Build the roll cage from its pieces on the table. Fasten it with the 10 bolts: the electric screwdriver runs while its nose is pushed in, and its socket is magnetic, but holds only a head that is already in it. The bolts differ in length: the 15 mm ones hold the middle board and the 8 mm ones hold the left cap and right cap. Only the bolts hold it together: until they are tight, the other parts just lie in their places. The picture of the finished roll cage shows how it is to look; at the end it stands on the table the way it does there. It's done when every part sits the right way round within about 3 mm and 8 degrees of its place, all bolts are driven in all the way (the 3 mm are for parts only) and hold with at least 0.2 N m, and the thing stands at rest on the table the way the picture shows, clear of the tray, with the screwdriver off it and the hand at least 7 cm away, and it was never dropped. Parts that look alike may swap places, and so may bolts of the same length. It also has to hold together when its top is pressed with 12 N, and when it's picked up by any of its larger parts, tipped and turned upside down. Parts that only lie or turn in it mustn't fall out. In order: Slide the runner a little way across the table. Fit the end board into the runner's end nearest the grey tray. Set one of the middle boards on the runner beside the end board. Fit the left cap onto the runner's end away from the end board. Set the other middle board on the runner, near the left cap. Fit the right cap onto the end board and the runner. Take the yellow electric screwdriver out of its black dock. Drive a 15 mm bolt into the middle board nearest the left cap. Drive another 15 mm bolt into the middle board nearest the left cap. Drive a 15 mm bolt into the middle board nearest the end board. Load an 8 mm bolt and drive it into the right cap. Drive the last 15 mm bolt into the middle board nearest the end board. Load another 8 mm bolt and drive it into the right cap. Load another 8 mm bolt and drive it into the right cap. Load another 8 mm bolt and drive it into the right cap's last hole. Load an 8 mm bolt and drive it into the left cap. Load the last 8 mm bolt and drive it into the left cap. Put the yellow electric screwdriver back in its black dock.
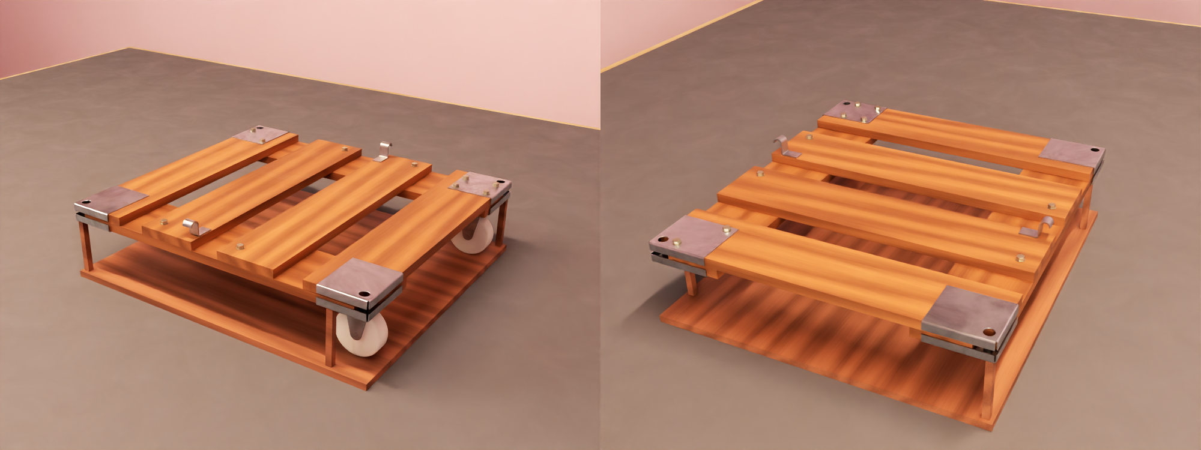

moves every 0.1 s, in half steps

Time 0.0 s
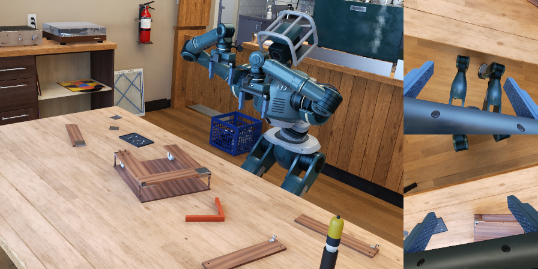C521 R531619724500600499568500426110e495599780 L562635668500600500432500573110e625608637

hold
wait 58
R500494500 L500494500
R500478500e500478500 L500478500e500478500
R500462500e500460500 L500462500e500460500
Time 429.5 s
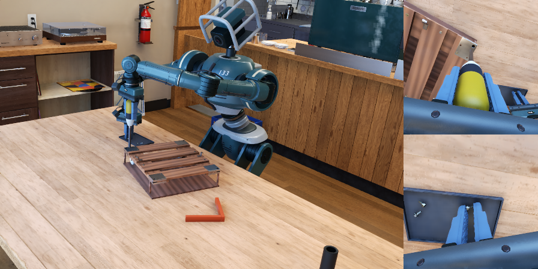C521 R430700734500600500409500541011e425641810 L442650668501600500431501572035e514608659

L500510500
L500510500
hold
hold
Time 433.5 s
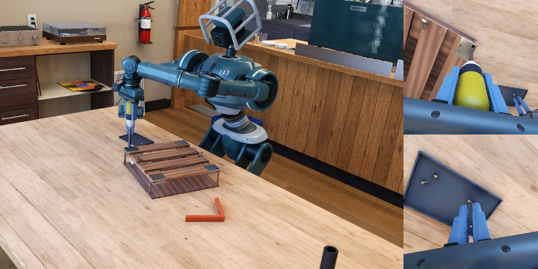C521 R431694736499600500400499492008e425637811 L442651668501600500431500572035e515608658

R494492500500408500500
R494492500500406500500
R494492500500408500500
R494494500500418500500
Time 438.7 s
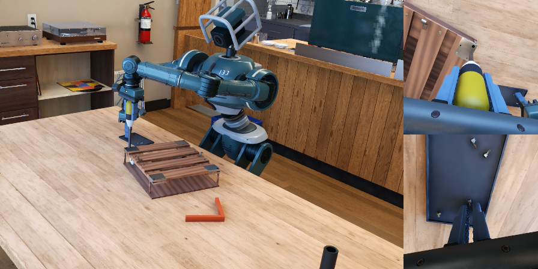C521 R429699736499600500465499406008e425638811 L442651668501600500431500572035e515608658

R498506501
R500510500
R499512498
R499508498
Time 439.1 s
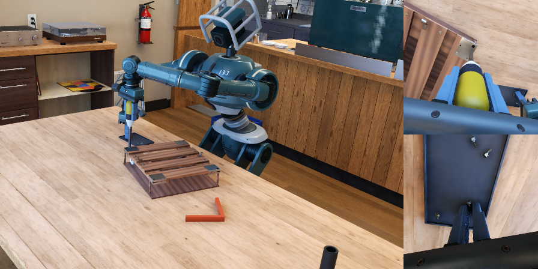C521 R429700736499600500465499406008e425638811 L442651668501600500431500572035e515608658

R500504500
hold
hold
R500502500502500499493
L500512500
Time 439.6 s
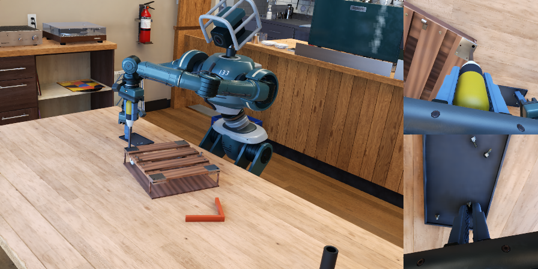C521 R429701736499600500465499406007e425638811 L442651668501600500431500572035e515608658

hold
hold
hold
hold
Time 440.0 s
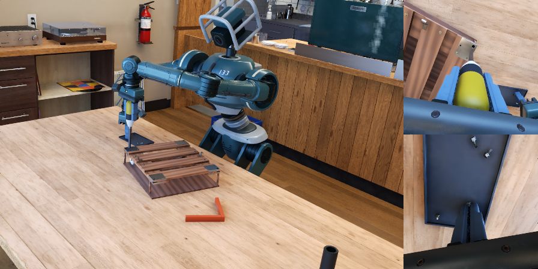C521 R429701737499600500465500406002e425638811 L442651668501600500431500572035e515608658

hold
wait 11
R499496498
R500490500
R499478498498500499500
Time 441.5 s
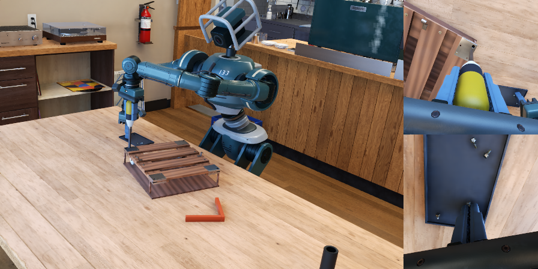C521 R429700736499600500465500406002e425638811 L442651668501600500431500572035e515608658

R501468496497500497500
R510460483491504490500e497482503
R521460471482510482500
R529466456473514470500
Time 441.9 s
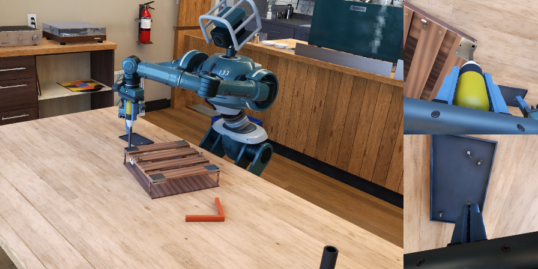C521 R431692733505600493462496408002e425635812 L442651668501600500431500572035e515608658

R539476441466518462500
R543482433462520455500
R545484433461520451500
R544484435460520449500
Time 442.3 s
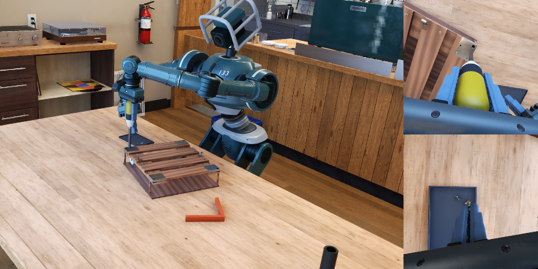C521 R439688722529591470449487415002e426638814 L442651668501600500431500572035e515608658

R542484436462520448500
R543480431463518444500
R544476429464516440500
R540476436467514443500
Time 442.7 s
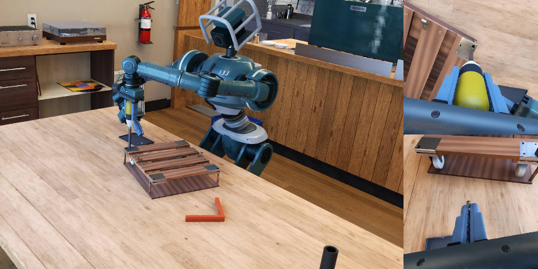C521 R448684708553562443434489426002e428646813 L442651668501600500431500572035e515608658

R533480449472510452500
R523486464479506464500
R514492477487504477500e507526490
R507496488492502486500
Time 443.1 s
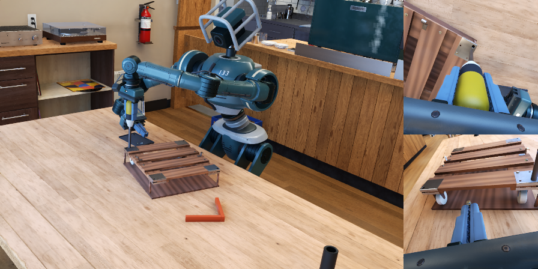C521 R455680699564532430427498432002e431655810 L442651668501600500431500572035e515608658

hold
hold
hold
hold
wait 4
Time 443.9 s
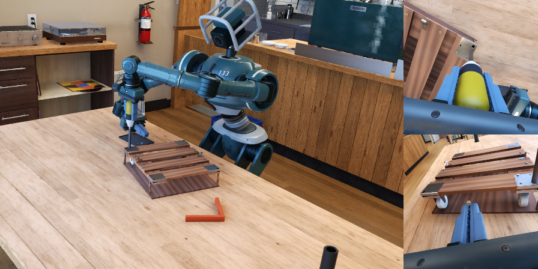C521 R455679698565527429427499432002e431656810 L442651668501600500431500572035e515608658

hold
hold
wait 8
L500510500
L500506500
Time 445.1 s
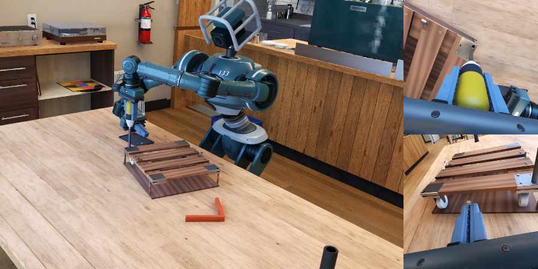C521 R455679698565527429427499432002e431656810 L442651668501600500431500572035e515608658

L500496500
L500482500
L504468505499502498500
L508448512500506500500
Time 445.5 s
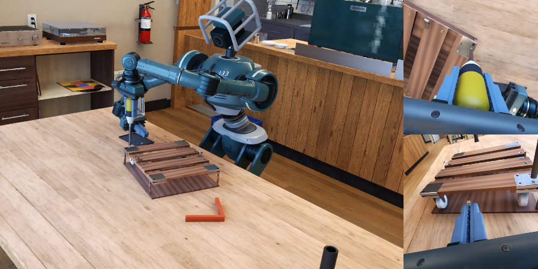C521 R455680698565527429427500432002e431656810 L442646669502600500432501573035e514607659

L515450531500512500500
L523462552500520500500
L531476570500528500500
L537484579500534500500e512482492
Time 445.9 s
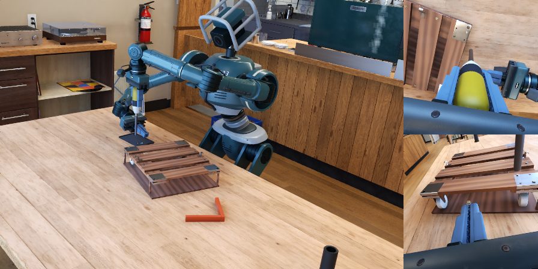C521 R455679698565527429427499432002e431656810 L447639680501600500445501583035e516603659

R502500499 L538492583500534500500e512476497
L537498579499532498500
L532504568501528498500
L525510549502522499500
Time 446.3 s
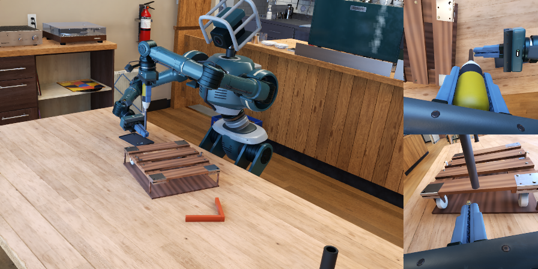C521 R455679698565527429427499432002e431656810 L455639696502600500464501593035e517599659

L515514529502512499500
L506512513
L501508504500502500500
hold
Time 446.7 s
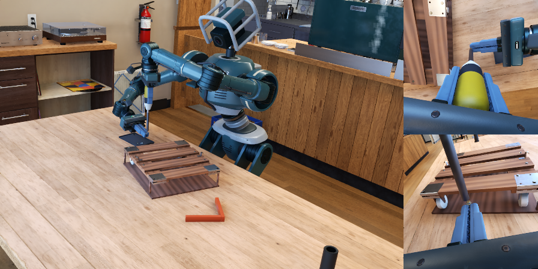C521 R455679698565527429427499432002e431656810 L456642698502600500468501595035e517601658

L499500498
hold
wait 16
L500500500
L500504500
